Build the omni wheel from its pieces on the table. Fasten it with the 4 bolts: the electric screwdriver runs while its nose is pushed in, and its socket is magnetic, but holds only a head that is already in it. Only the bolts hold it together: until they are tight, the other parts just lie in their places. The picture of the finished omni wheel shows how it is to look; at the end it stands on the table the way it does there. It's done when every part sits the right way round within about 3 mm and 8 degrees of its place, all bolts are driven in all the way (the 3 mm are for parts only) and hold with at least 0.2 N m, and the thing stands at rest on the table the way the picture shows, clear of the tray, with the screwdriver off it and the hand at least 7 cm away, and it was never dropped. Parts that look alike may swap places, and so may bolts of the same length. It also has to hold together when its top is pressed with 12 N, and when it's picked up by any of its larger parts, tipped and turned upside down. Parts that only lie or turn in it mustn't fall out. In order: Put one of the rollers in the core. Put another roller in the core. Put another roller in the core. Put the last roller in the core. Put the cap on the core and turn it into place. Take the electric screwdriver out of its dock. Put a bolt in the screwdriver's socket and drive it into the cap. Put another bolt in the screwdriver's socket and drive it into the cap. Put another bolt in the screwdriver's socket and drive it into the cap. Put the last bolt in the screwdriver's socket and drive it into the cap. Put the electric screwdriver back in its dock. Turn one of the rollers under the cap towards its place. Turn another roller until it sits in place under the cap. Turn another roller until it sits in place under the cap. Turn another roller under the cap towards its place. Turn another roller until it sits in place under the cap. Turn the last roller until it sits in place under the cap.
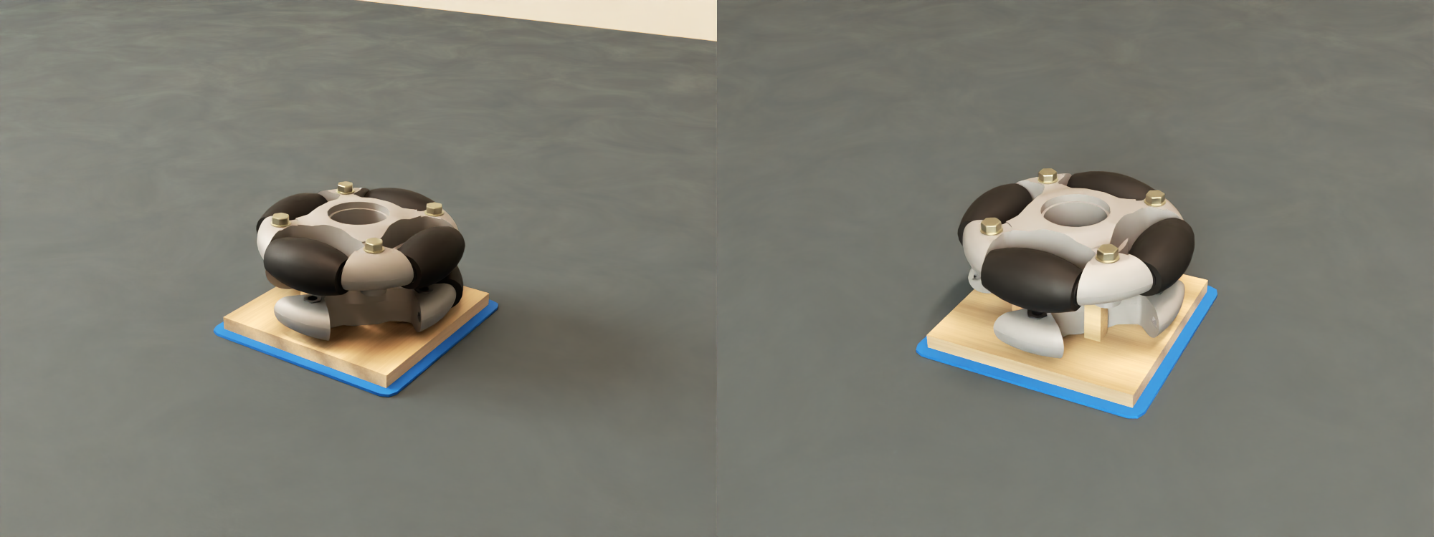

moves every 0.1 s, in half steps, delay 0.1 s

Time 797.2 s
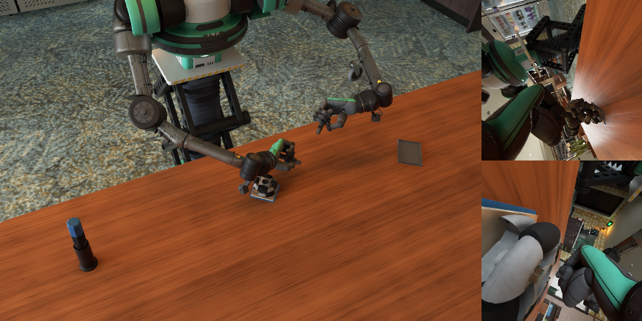C545 R548750499591541512484507598000t521544580i517548625m506543574r490540566l478538560e435704497 L564729512438540433571493430000t521456581i517453624m507456574r490460566l477461560e589683602

R450448476498500512500
R433460468497500525500
R423484464497500539500
R416500461496500547500
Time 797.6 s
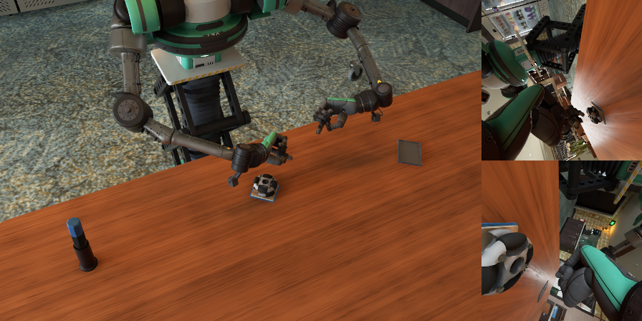C545 R536742494585552510484507598000t521544580i517548625m506543574r490540566l478538560e424697490 L564729512438540433571493430000t521456581i517453624m507456574r490460566l477461560e589683602

R416504457494500549500
R422508460494498547500
R429512465496498543500
R450522476496500531500
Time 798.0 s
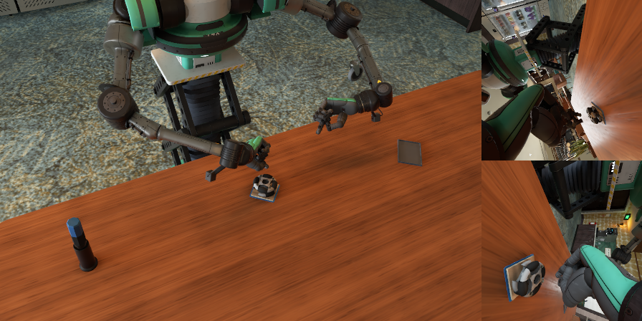C545 R518744485562578508481505598000t521544580i517548625m506543574r490540566l478538560e420688485 L564729512438540433571493430000t521456581i517453624m507456574r490460566l477461560e589683602

R474530487
R494524497
R500512500
R502506502
